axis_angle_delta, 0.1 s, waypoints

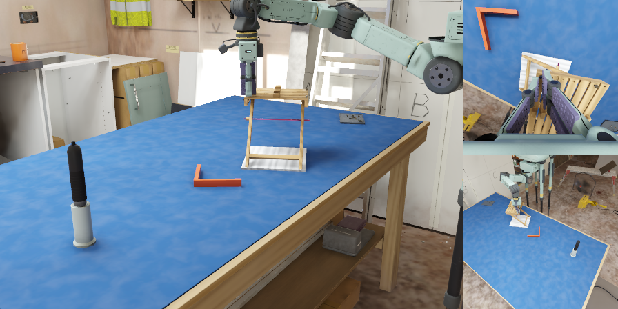R 725 289 226, -2 -2 -100, 61 -79 1, 5. Base. Camera -122 1554 529, 56 -77 -32, -81 -58 -1

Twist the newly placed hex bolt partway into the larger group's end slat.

position: -0.1 0.3 -0.3; rotation: 0.00 0.00 -1.00 24.5; gripper: 0.0
base: 0.0 0.0 0.0
